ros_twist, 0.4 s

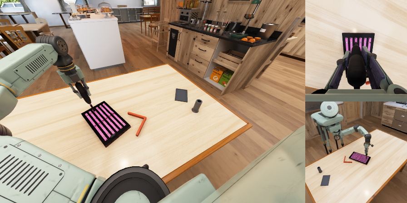R 793 121 177, 0 0 -100, 36 -93 0, 31. Base. Head -26 45. Camera 229 -36 551, 63 -31 -71, -44 -90 0

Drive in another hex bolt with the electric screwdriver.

twist: {linear: {x: 0.001, y: 0.000, z: -0.005}, angular: {x: 0.00, y: 0.00, z: 0.00}}
gripper: {position: 0.001}
cmd_vel: {linear: {x: 0.000, y: 0.000}, angular: {z: 0.000}}
head: {pan: 0.00, tilt: 0.00}
